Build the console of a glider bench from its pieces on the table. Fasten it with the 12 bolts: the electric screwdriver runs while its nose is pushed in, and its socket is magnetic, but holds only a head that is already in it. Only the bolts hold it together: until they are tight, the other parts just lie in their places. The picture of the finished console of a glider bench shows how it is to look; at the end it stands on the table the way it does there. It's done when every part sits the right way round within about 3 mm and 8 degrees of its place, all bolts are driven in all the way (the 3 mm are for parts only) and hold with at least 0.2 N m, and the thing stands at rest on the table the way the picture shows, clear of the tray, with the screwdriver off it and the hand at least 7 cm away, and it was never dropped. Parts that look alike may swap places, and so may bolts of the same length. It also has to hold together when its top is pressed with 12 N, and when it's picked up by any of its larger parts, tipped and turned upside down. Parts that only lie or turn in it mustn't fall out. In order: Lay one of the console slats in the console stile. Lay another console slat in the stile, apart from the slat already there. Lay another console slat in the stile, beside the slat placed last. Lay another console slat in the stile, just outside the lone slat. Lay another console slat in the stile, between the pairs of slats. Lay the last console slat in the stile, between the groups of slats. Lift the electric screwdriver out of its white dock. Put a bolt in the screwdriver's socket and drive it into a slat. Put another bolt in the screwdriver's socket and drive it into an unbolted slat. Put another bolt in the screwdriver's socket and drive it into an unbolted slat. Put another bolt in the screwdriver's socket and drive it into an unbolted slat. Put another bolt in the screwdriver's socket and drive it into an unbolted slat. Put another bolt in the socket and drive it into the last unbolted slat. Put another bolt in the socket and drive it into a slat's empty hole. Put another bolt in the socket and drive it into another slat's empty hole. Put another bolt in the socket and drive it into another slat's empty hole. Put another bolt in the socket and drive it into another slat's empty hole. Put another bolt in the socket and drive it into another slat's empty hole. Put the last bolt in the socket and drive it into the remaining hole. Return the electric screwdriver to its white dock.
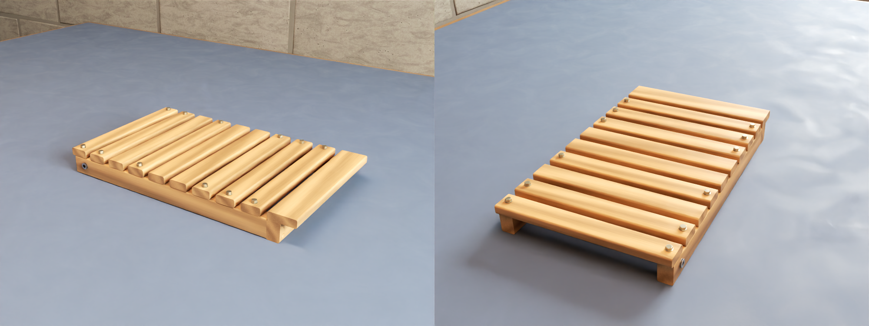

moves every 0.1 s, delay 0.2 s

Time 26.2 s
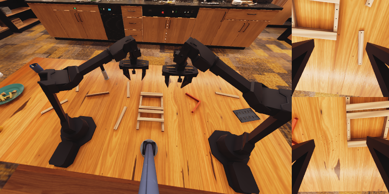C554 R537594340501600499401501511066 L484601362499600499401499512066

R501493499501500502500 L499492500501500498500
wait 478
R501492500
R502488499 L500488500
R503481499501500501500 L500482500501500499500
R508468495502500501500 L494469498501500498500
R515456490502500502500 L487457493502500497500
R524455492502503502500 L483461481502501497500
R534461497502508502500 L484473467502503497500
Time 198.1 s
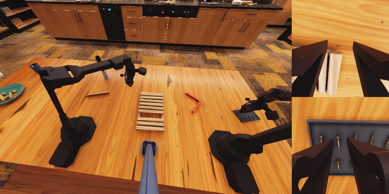C554 R674659336498600501598502520017 L469632381497600498509502600032

L434489519503495497500
L434491514502495498500
L433492510502495498500
L433493505502495498500
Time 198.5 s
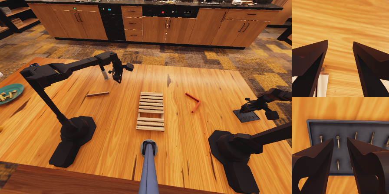C554 R674659336498600501598502520017 L448631388498600498505502600032

L433494501503495498500
L433496496503495498500
L434498491503495498500
L435501485503495499500
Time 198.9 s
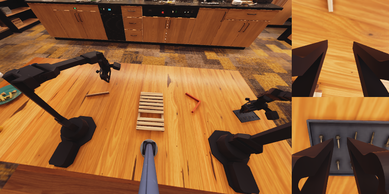C554 R674659336498600501598502520017 L426632390499600497500503600032

L436503480503495499500
L438507475503495499500
L440512472502495499500
L453521473502495499500
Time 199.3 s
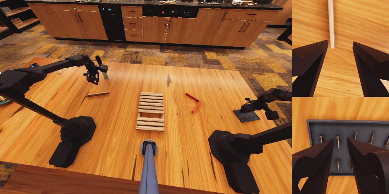C554 R674659336498600501598502520017 L405635385499600497495503600032

L471532479501496500500
L490536487
L502533495
L506528499
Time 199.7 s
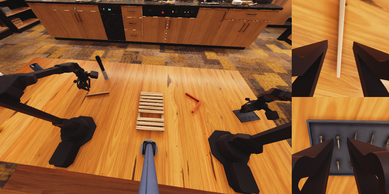C554 R674659336498600501598502520017 L391643376500600497490503599032

L508521501
L507514502
L506509502
L504506502
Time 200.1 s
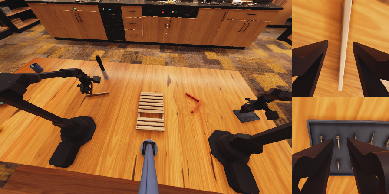C554 R674659336498600501598502520017 L392652376500600497490503599032

L503504501500500500500
hold
hold
L501499502501500500500
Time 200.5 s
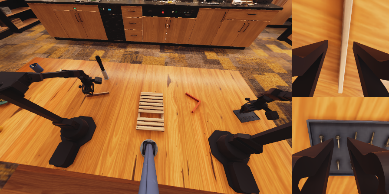C554 R674659336498600501598502520017 L393654376500600497490503599032

L501497503
L501496504502500500500
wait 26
L502498504
L503503503501500500500
L505508502
L506511502
L507510501
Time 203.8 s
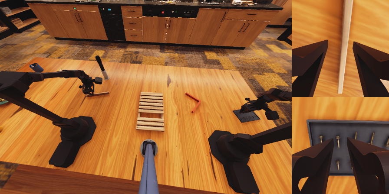C554 R674659336498600501598502520017 L394655376500600497490503599032

L506508501
L505504501
L503500500501500500500
L503497498502500500500
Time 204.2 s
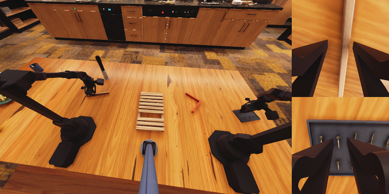C554 R674659336498600501598502520017 L396658376500600497490503599032

L502496496
L502495494
L502493494
L500493496
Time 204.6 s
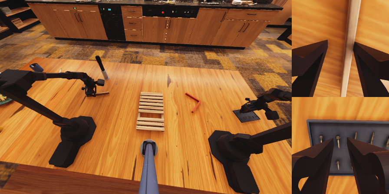C554 R674659336498600501598502520017 L396659375500600497489503599032

L496492501
L492492505
L490493506
L491493506
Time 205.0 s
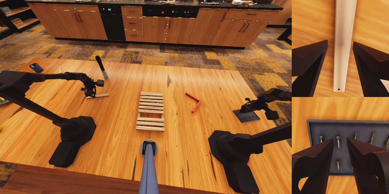C554 R674659336498600501598502520017 L396658373500600497490503599032

L494493506
hold
L499494505
L500494504
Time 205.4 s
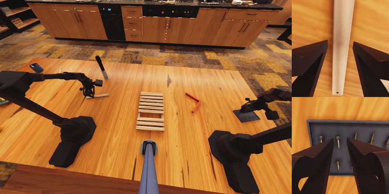C554 R674659336498600501598502520017 L394658373500600497489503599032

hold
hold
hold
hold
hold
hold
hold
hold
hold
hold
hold
hold
L500495504502500500500
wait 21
L500495504
L501496504502500500503
L502500503
L505505503501500500496
L507508504
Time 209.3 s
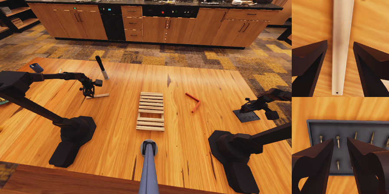C554 R674659336498600501598502520017 L393658373500600497489503599035

L508509503
L507506502
L506504502
L504502502
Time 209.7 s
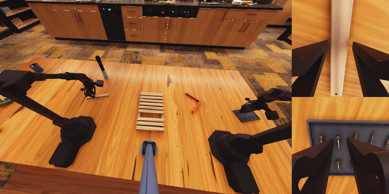C554 R674659336498600501598502520017 L395660374500600497489503599031

L502501502501500500489
L501499502
L501497503502500500500
L500497503502500500495
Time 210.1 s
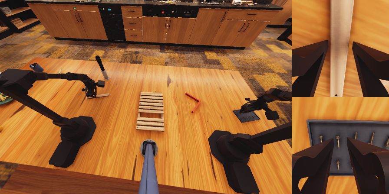C554 R674659336498600501598502520017 L396661374500600497489503599028

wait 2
L501495502
L501486503
L501475504
L502461505503500500500
L506453509504501499500
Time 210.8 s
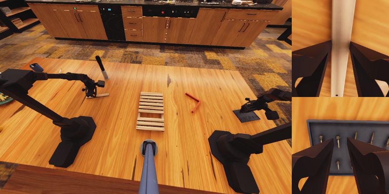C554 R674659336498600501598502520017 L396661374500600497489503599022

L522456514503502500500
L541464518502503500500
L559471519502504500500
L568477517502506500500
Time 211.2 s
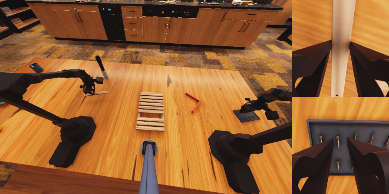C554 R674659336498600501598502520017 L397651375499600497490503599022

L571481513501506500500
L571483510501506500500
L572483505502505500500
L572483500502505499500
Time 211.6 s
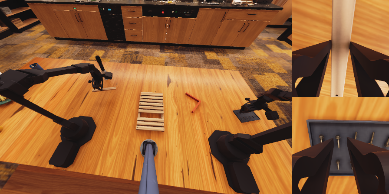C554 R674659336498600501598502520017 L416644379499600497494503600022

L573483494502505499500
L574484490502506499500
L572486484501505499500
L570488478501505499500
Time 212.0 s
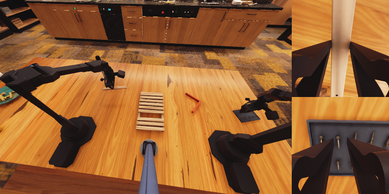C554 R674659336498600501598502520017 L438640379498600498499502600022

L568490472501505499500
L568491468501505499500
L567491463502505498500
L564491459502505498500
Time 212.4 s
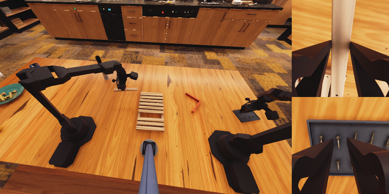C554 R674659336498600501598502520017 L460638373497600498504502600022

L561491455501504498500
L558492453501504499500
L554493450501504499500
L551495446501505498500
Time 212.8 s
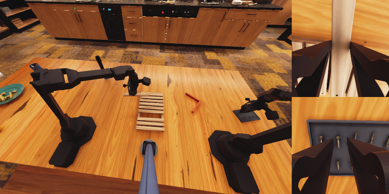C554 R674659336498600501598502520017 L480637360497600499508501600022

L548496443501505498500
L544498443501504498500
L537505449501503498500
L528512459501503498500
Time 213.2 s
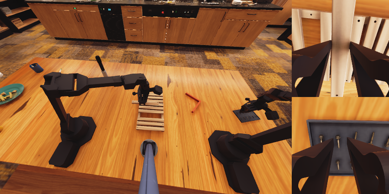C554 R674659336498600501598502520017 L495638343497600499513501599022

L517520477
L508523493500501498500
L502521504
L498518507
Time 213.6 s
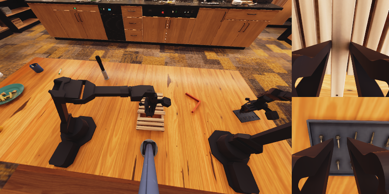C554 R674659336498600501598502520017 L504642328497600500516501599022

L499512506
L499507504
L500504502
L500502501
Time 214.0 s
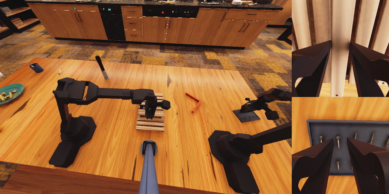C554 R674659336498600501598502520017 L504649329497600500516501599022

hold
hold
L502494501500500498500
L503490501500500497500
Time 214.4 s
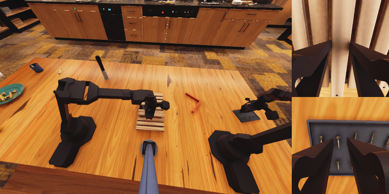C554 R674659336498600501598502520017 L504651329497600500516501599022

L504489501
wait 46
L503490501
L502496502501500498500
L500502502500499499500
L499504503
L499505503
L500504503
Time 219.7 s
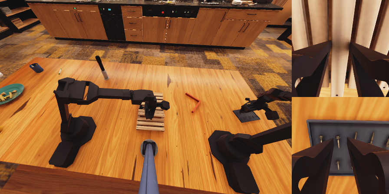C554 R674659336498600501598502520017 L504651329497600500516501599022

L500503502
hold
L501499501500500499514
L503495501
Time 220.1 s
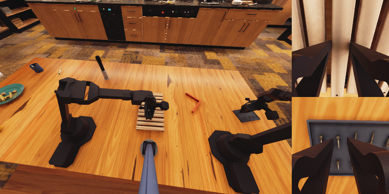C554 R674659336498600501598502520017 L503654330497600500516501599022

L504491501501500497500
L504489501501500497493
L505487501
L506478502501500496500
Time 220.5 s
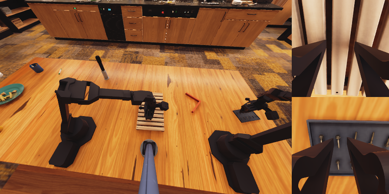C554 R674659336498600501598502520017 L503654330497600499516501599036

L507465502501500495500
L508451503
L507439503501499494500
L501438510498493494500
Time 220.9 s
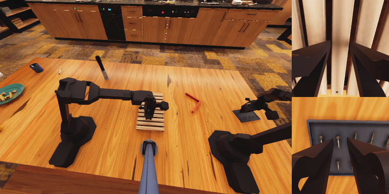C554 R674659336498600501598502520017 L503653330496600499516501599025

L492442519494485493500
L483453529490475493500
L477462538487468492500
L473471540486464492500
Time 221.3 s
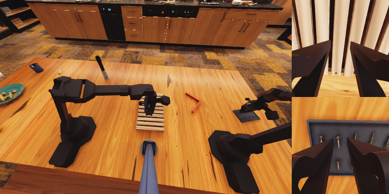C554 R674659336498600501598502520017 L503641331498600497511503599025

L472476538485464492500
L474478536485464491500
L475478535485464491500
L475479534485464491500
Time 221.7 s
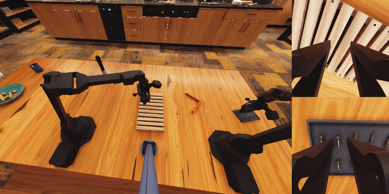C554 R674659336498600501598502520017 L495635343506598482474519595025

L474479533485464491500
L474480532485464491500
L473480532485464491535
L473480533486464491500
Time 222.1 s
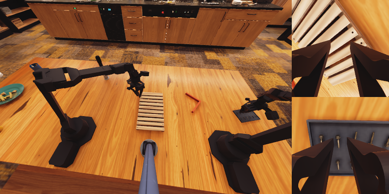C554 R674659336498600501598502520017 L486632354521593471441536572025

L473481533486464490500
L472481532486464490500
L470482531486464490500
L468482531485464490500
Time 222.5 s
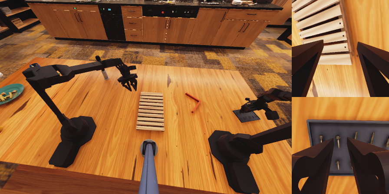C554 R674659336498600501598502520017 L477630365540585466422550536047

L467483531485464490500
L466483532486464490500
L466484532486464489500
L465484532486464489500
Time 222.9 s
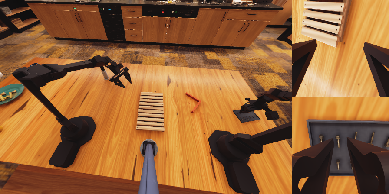C554 R674659336498600501598502520017 L467628375559576471420559493060

L464484532486464488500
L462484532486464488500
L459483531487465488500
L457482531487465487500
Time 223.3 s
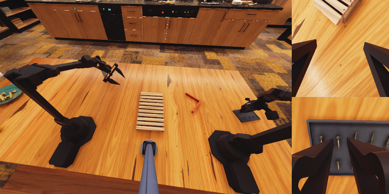C554 R674659336498600501598502520017 L455627385574565484437561452060

L455482530487465487500
L452484529488464486500
L451485528488465485500
L449486526489465485500
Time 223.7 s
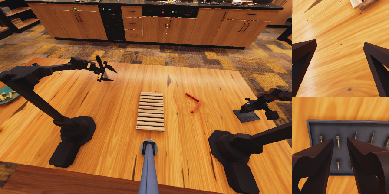C554 R674659336498600501598502520017 L442625395584555505468555423060

L447486524489465484500
L446485522490464484500
L444485520491464483500
L442486518492464482500
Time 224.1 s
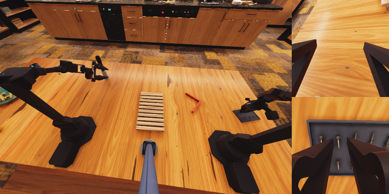C554 R674659336498600501598502520017 L426623403585544529509543410060

L439488515492465482500
L438493514492465481500
L440498515492466482500
L463503523495475486500
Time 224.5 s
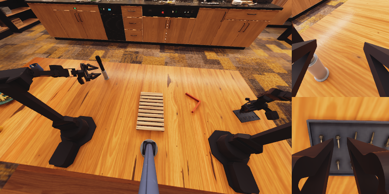C554 R674659336498600501598502520017 L408622409575535556550525417060

L489507531498485492500
L511509533
L519504532
L517499525
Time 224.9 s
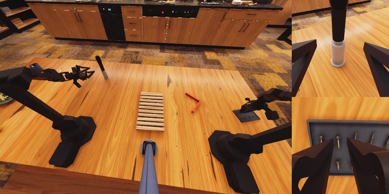C554 R674659336498600501598502520017 L394624415561529574575509435060

L511496520
L507494515
L504494512
hold
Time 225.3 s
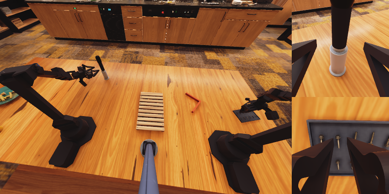C554 R674659336498600501598502520017 L400627422560529574576508435060

L501493506
L500492504
L500491502
L500490502503500500500
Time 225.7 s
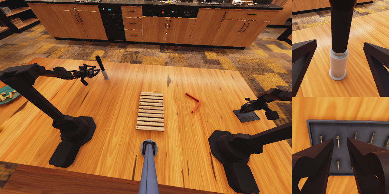C554 R674659336498600501598502520017 L401627424560529574576507436060

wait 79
R502497502501500499492 L501491503
R501502500500500500500 L504492509
R500506498 L508493516502499500500
R499509497 L513494523
R500508496 L515494525
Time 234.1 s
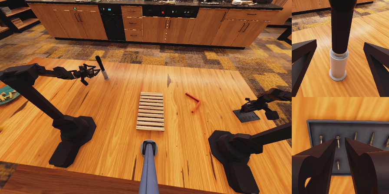C554 R674659336498600501598502520008 L401627424560529575576508436060

R501506497 L515493523
R501505498 L512492520
R501503499 L508492516
R501501500500500499492 L506491513
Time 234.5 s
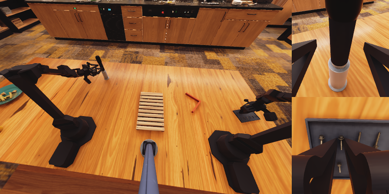C554 R674662335498600501598502520008 L406627430560529575576508436060

R501499501 L504492510
R502498502501500499500 L503492509
R502497502 L502492507502500499500
L501491505502500499460
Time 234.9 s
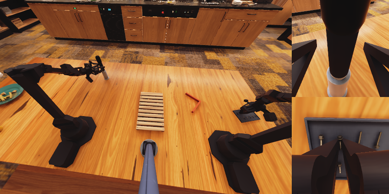C554 R674662335498600501598502520002 L408627433560529575576508436060

L500490503503500499460
R502495502 L500488502503500500460
R503487503502500498500 L500488502503500500460
R504478504 L500488501503500500462
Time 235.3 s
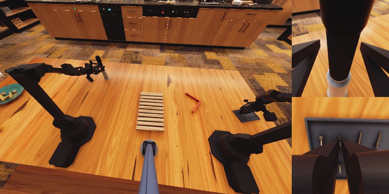C554 R674662335498600501598502520002 L408627434560529575576508436047

R504468504
R504462505
R504464505503500498500
R503470504 L500485502
